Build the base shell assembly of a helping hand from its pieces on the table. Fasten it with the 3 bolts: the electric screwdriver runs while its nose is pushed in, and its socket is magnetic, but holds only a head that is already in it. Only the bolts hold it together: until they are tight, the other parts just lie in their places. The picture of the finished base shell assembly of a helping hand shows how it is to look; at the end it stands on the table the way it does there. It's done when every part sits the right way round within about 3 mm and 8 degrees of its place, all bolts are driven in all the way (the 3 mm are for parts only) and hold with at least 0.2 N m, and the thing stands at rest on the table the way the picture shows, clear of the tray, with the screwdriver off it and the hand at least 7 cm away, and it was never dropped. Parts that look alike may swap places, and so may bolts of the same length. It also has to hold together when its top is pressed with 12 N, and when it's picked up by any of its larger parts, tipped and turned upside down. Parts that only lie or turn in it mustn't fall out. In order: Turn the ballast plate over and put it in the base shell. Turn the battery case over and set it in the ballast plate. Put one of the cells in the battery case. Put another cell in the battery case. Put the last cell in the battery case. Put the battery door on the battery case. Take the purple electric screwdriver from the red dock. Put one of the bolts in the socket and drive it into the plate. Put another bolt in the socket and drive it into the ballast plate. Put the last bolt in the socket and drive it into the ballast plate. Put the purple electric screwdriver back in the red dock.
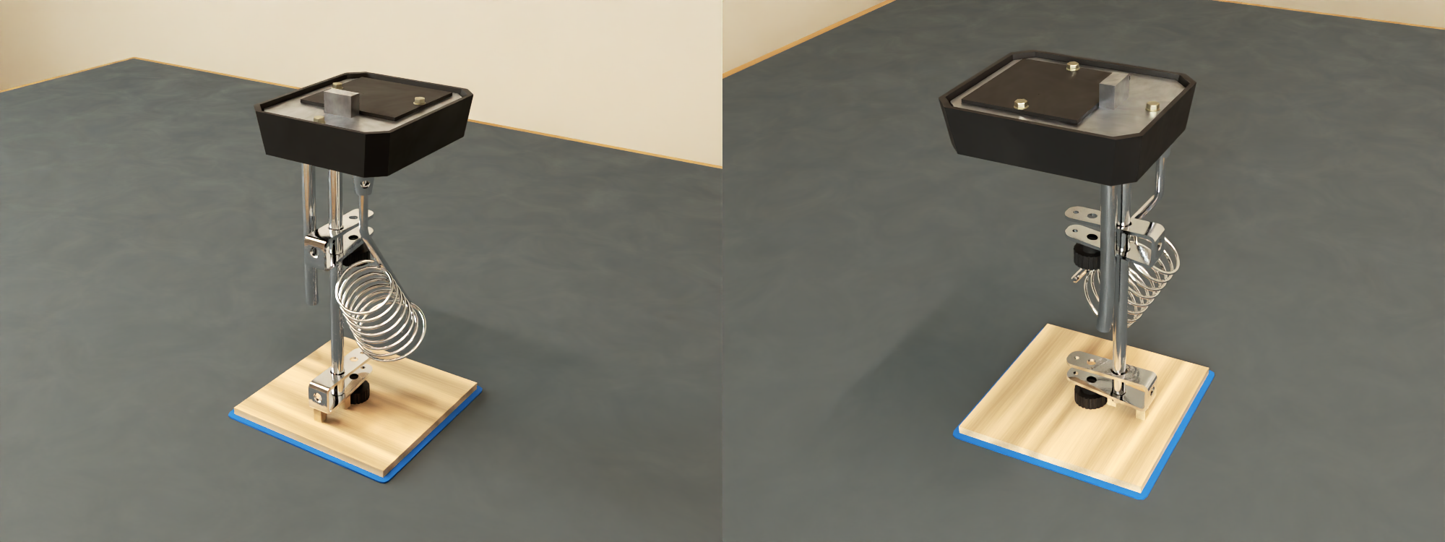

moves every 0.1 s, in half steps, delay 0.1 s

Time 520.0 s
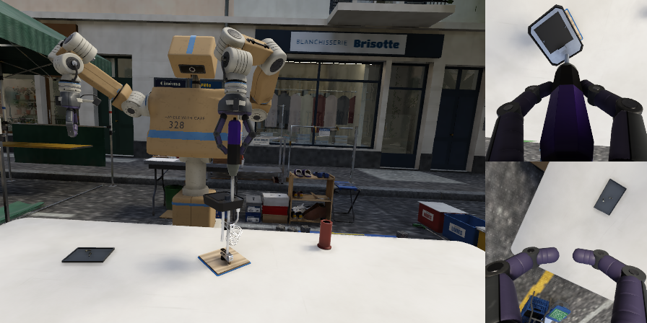C508 R358516455501600501546501411014t500484630i500515630e327440498 L495516418501600494599499514027t500523645i500480645e521440471

Lt500475490
hold
hold
hold
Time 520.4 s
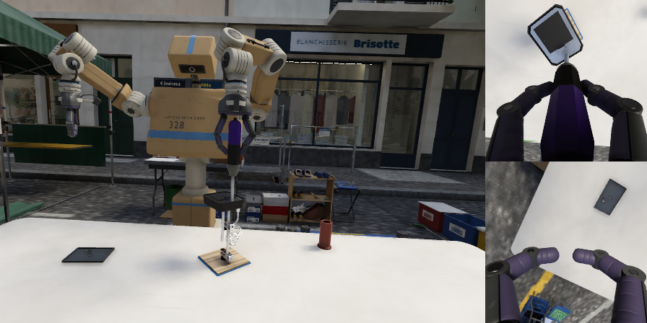C508 R358516455501600501546501411014t500484630i500515630e327440498 L496516418501600494599500514027t500523645i500480645e521440471

L503506503
hold
hold
hold
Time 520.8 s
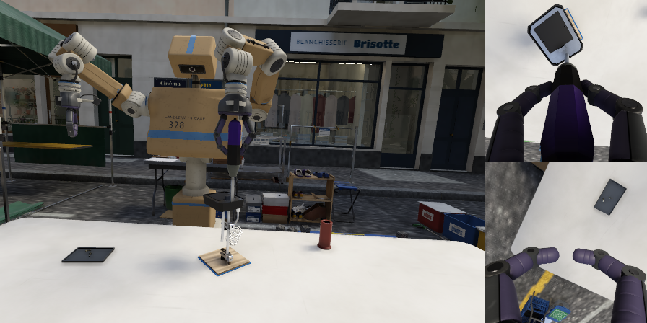C508 R358516455501600501546501411014t500484630i500515630e327440498 L495516418501600494599500514027t500523645i500480645e521440471

L503506505
hold
hold
hold
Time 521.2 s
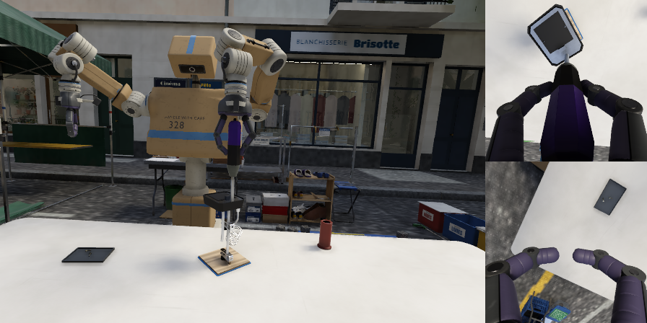C508 R358516455501600501546501411014t500484630i500515630e327440498 L495516418501600494599499514027t500523645i500480645e521440471

hold
hold
hold
hold
Le504544474
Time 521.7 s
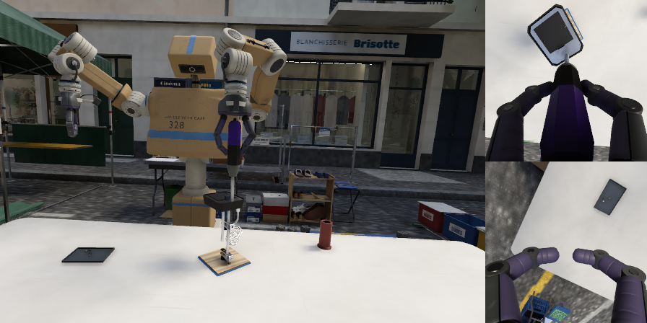C508 R358516455501600501546501411014t500484630i500515630e327440498 L495516418501600494599500514027t500523645i500480645e521440471

hold
hold
hold
hold
